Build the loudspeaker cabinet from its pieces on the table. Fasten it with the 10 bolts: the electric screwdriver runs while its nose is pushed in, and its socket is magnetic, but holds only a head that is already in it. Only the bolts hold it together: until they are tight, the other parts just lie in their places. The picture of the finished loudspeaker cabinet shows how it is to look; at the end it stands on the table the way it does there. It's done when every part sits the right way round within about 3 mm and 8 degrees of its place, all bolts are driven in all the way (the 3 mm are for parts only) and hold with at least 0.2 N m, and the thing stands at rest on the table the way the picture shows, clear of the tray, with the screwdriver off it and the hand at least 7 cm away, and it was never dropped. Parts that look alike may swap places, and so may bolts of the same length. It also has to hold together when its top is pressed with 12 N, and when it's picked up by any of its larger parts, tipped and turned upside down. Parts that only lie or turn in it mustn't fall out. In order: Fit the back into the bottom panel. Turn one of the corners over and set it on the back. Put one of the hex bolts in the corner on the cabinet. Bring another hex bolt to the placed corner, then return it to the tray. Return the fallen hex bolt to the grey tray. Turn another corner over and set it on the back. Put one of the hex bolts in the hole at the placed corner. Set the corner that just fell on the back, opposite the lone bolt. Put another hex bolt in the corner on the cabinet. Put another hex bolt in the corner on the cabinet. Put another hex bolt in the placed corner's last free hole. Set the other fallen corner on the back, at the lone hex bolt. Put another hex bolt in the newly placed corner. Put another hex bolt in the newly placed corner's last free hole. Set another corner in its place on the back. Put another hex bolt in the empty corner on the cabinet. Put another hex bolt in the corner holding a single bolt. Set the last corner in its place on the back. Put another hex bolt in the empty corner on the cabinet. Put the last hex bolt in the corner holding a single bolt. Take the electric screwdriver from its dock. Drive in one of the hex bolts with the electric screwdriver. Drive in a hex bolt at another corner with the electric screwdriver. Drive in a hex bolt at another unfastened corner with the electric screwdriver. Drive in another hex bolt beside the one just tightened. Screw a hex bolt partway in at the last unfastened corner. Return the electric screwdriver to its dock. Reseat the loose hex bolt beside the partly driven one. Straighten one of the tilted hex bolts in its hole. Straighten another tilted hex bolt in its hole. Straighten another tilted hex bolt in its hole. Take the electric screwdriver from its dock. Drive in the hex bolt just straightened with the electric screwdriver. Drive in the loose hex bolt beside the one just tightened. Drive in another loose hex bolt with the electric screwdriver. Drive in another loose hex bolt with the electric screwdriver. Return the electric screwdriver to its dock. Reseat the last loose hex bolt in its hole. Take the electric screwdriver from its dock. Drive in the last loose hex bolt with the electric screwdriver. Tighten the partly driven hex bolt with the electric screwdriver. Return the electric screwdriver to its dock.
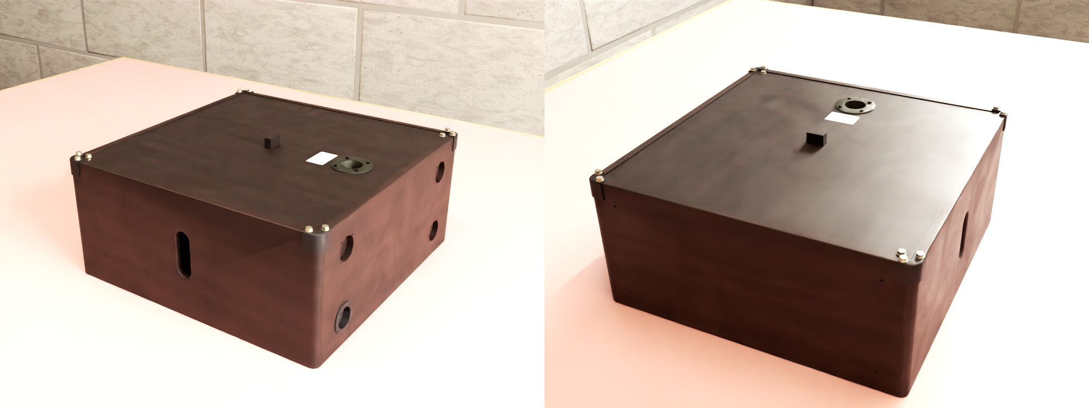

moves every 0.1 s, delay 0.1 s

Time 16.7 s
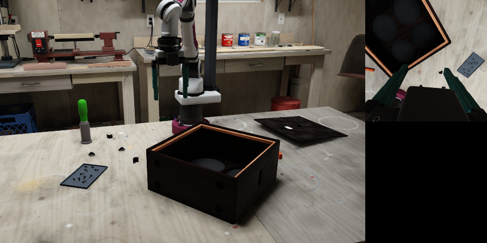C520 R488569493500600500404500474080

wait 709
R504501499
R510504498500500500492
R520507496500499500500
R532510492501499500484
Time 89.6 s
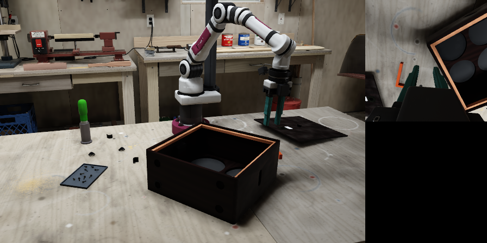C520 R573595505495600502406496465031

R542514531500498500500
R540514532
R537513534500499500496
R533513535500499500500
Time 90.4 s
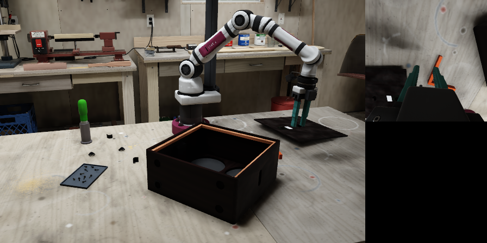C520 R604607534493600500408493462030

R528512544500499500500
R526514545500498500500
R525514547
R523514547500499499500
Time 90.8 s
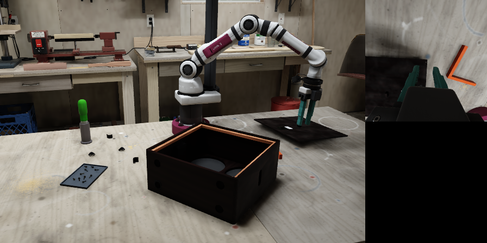C520 R616613553491600499409491460030

R520514548500499499500
R518512548500499500500
R516512548500498500500
R515512547
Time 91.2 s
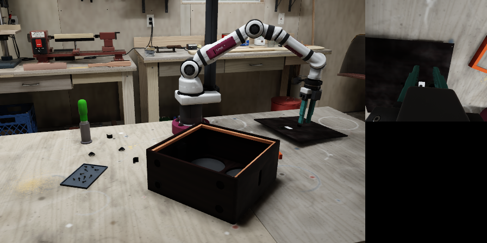C520 R624618574490600498410490458030

R511512546500499499500
R508513545499499500500
R506511537
R503507526
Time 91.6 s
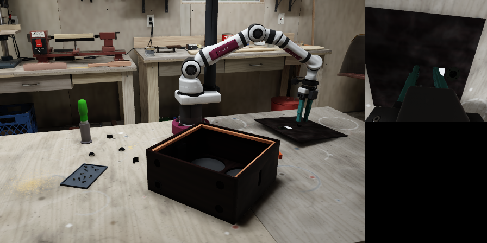C520 R628624593490599495410489457030

R502503514501499499500
R501502505
hold
hold
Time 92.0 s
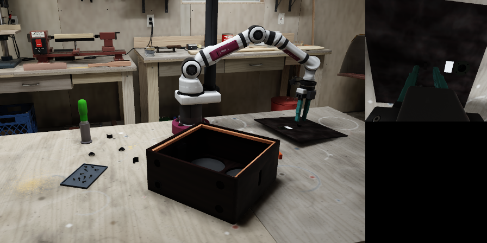C520 R629625598491599496411490456030

R500499500
hold
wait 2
R500502500
R501505501
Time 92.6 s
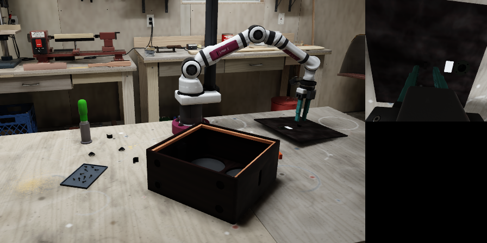C520 R629625598491600496411490456030

R501509501
R500511501
R500511501
R499508501
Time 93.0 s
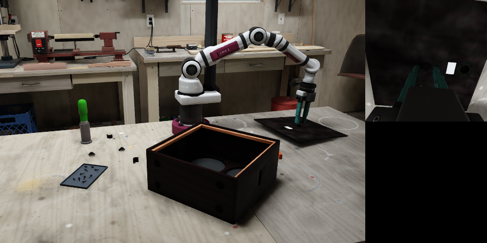C520 R629629599491599496411490456030

R499504500
hold
hold
hold
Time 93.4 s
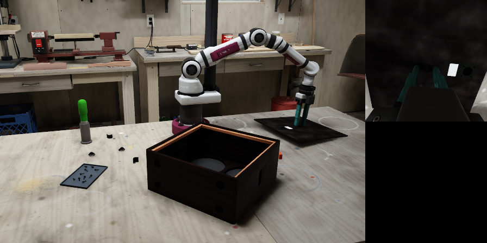C520 R629631599491600496411490456030

R500500500499500500500
hold
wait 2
R500501500
R500502500
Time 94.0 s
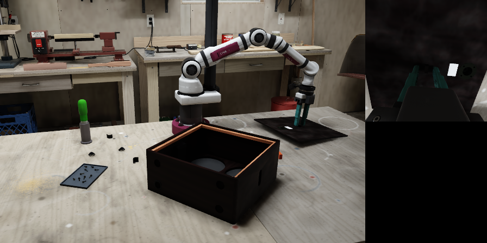C520 R629631599491599495411490456030

R500502500
R500502499
R500503499
R500503500
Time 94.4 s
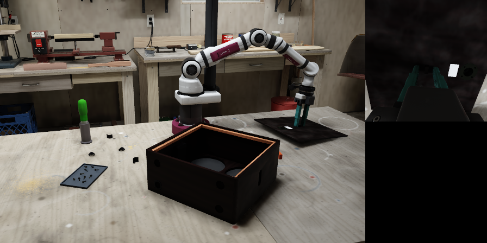C520 R629632599491599495411490456030

R500502500
R500502500
hold
R500500500
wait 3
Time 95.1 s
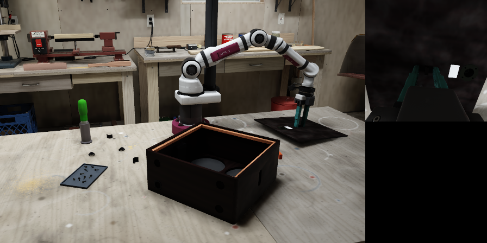C520 R629633599491599495411490456030

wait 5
R500500500500500500470
hold
hold
hold
R500500500
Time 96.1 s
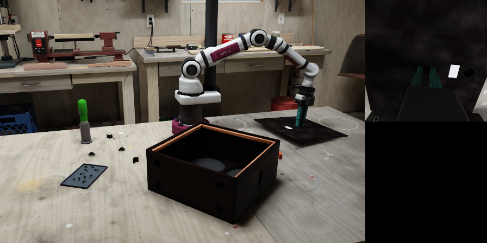C520 R629633599491599495411490456008

hold
hold
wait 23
R500498500
R500495500
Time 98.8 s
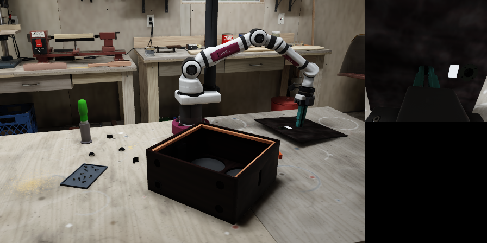C520 R629633599491599495411490456007

R501491500
R501486500
R501481500
R501477498
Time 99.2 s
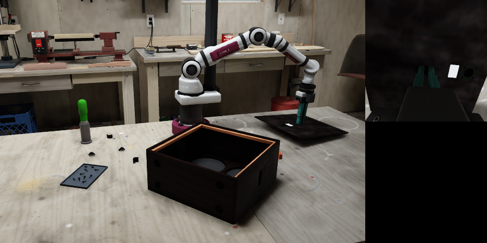C520 R629628599491599495411490456007

R500473496
R498470493
R497468489501499500500
R495468482501498500500
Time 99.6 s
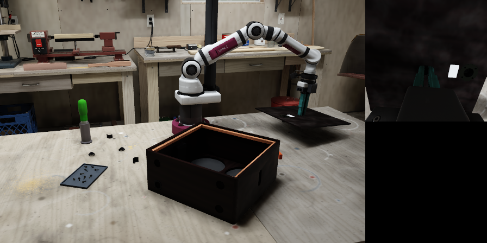C520 R629616596491600496411490456007

R492468474501498500500
R490470468501498500500
R488472465501498501500
R485475462500497501500
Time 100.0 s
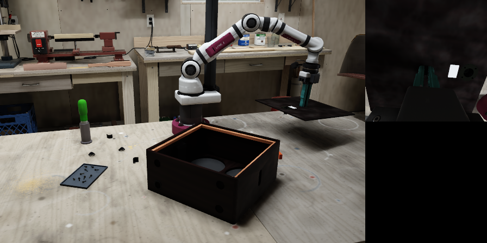C520 R625603585492600498412492452007

R482479459500496500500
R480482458501496500500
R479485458501497500500
R477487459500497500500
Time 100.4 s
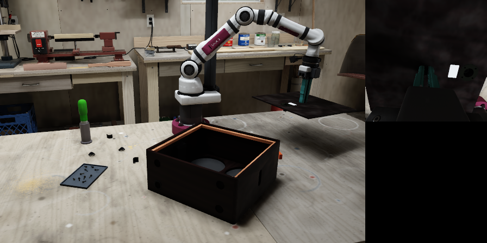C520 R618594568493600499415494447007

R474487460500496500500
R472488461500496500500
R470490462500496500500
R468493463501496500500
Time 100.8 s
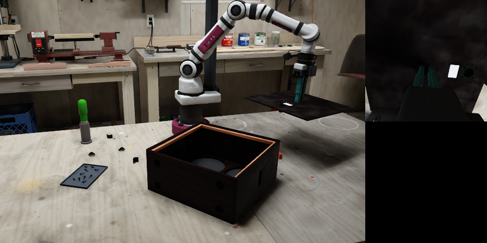C520 R607589551494600500419495442007

R465494463501496500500
R463495464500496500500
R462497467500496500500
R461499469500496500500
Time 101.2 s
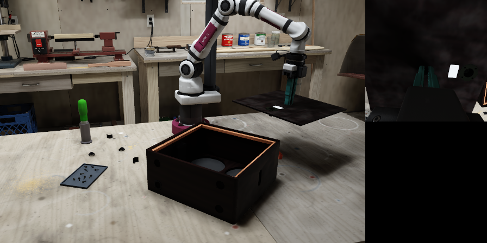C520 R592587535496600502423498437007

R461501472500496500500
R460502474500496500500
R459502475499496500500
R458502478499495500500
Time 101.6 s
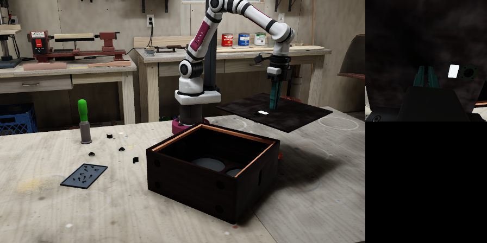C520 R575588523497600502427500432007

R457504481500495500500
R455505484500495500500
R453505486499496501500
R453504489499496501500
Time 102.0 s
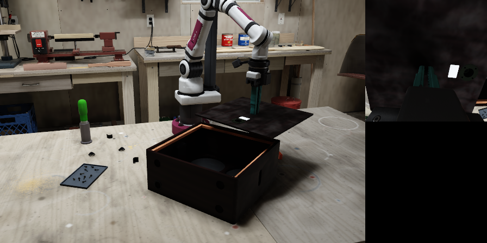C520 R556589516499600501433501426007

R453505491500495500500
R453505494500495500500
R455505496499496501500
R461504498499496501500
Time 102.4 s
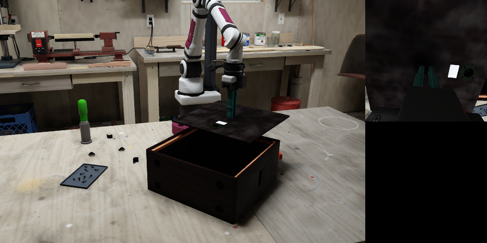C520 R536592512500600501438501421007

R467503500500497501500
R475503501500498501500
R483502501499498501500
R491501501
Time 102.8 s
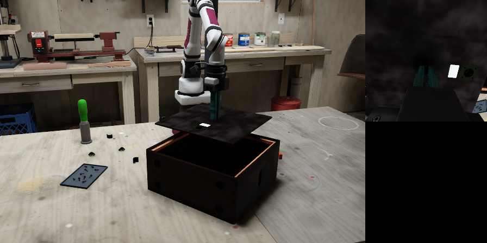C520 R523593512500600500442500419007

R496500501500500500500
hold
hold
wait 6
R500499495
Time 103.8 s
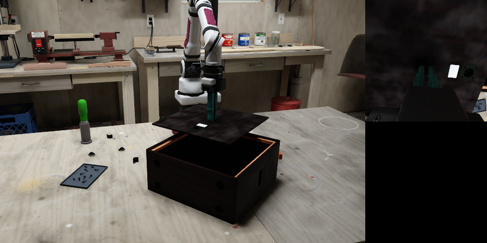C520 R522593512500600500442500418007

R500499488
R500500479501500500500
R499500472
R499501468500500500500
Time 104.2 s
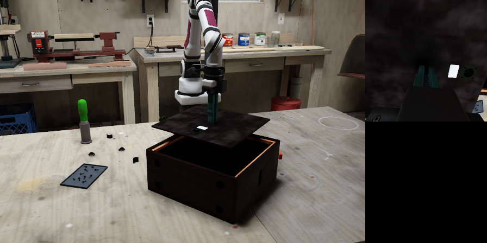C520 R522594506500600502442501418007

R499501466500500500500
R499501466500500500500
R500501468500500500500
R501503473500500500500
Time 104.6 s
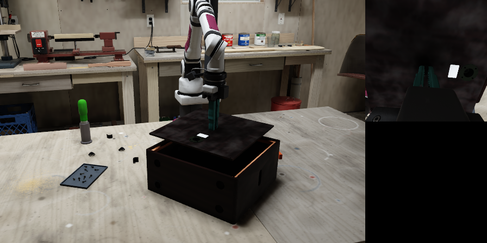C520 R521594492500600503442502418007

R500507479500500500500
R500510486500500500500
R501510493
R501509497500500500500
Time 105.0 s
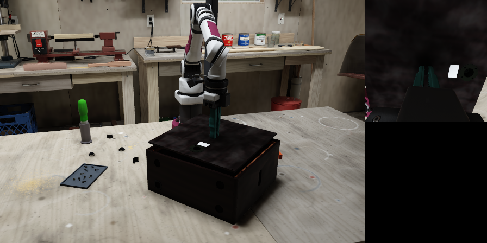C520 R522598484499600504442503418007

R501506499
R500504499
R501502498
R501500497
